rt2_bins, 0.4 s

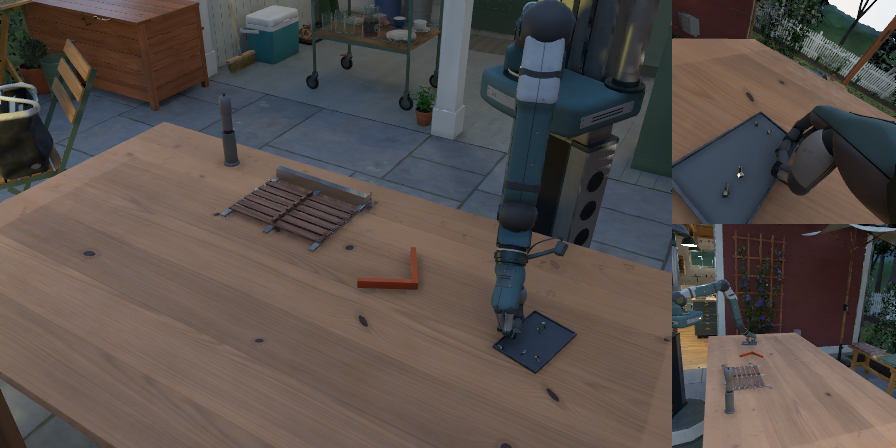R 476 422 11, -8 27 -96, 92 40 4, 0, tips 18 38 106, 20 51 108, 7 45 63. Base. Camera 1239 1015 880, -43 -71 -55, -85 52 -1

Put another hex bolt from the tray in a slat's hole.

0 128 128 137 128 128 128 255 128 128 128 128 128 128 128 128 128 128 128 128
